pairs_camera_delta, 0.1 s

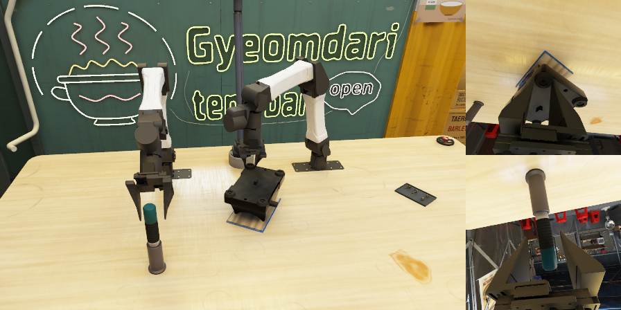R -209 159 961, 9 91 -41, 99 -5 10, 60. L 59 30 1249, 0 94 35, 100 -2 5, 33. Camera 761, 1 -87 -49

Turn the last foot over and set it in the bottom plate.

R: position x=+0 y=+0 z=+0 rotation rx=+0.0 ry=+0.1 rz=+0.0 grip=-1 | L: position x=+1 y=-2 z=-1 rotation rx=-0.2 ry=-0.1 rz=+0.3 grip=-3
